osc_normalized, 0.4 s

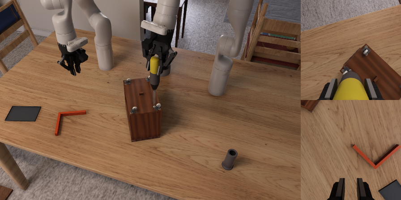R 427 -270 271, 0 0 -100, 94 -34 0, 17. L 453 96 397, 29 -9 -95, -28 -96 1, 37. Camera 1150 309 967, -67 -22 -71, -32 95 1

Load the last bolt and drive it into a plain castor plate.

[0.000, 0.000, 0.000, 0.000, 0.000, 0.000, 0.61, -0.002, 0.008, -0.058, 0.000, 0.000, 0.000, 0.40]
